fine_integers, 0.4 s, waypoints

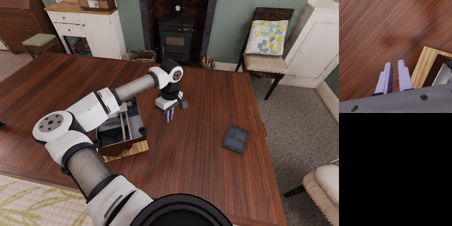R 680 103 147, -10 3 -99, -85 51 10, 12. Base. Head 11 48. Camera 248 15 671, 66 13 -74, 19 -98 0
68050,10265,14728,15094,-26705,-1101,1229,0,0,0,1889,8388

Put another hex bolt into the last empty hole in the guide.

68612,-3267,10256,14141,-22640,1559,1229,-2,-5,0,1881,8388
